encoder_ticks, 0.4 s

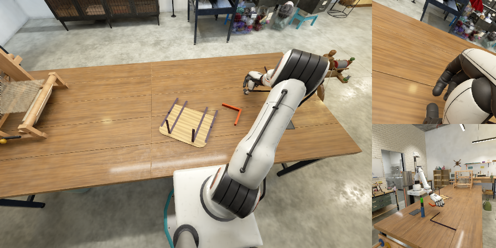R joints 37 46 87 -104 -28 109, 711 -347 49, 13 15 -98, 96 -26 8, 5, tips 24 47 155, 25 87 157, 9 61 105, -14 57 94, -30 55 85. Torso joints 497. Base. Camera 11 146 789, 53 -6 -85, -12 -99 0
2474,2574,3037,867,1726,3283,5,24,47,155,25,87,157,9,61,105,-14,57,94,-30,55,85,497,0,0,2048

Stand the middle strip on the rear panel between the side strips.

2474,2572,3039,869,1727,3280,5,24,47,155,25,87,156,9,61,105,-14,57,94,-30,55,85,497,17,-61,2048
